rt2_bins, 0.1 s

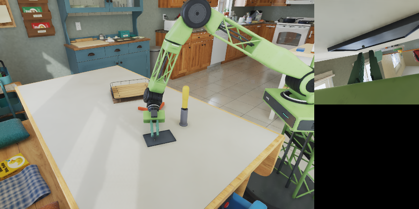R 838 256 26, -11 86 -51, -99 -13 0, 15. Base. Camera 777 1004 600, 6 -88 -47, -100 -6 -1

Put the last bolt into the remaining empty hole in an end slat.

0 128 128 126 128 128 128 230 128 128 128
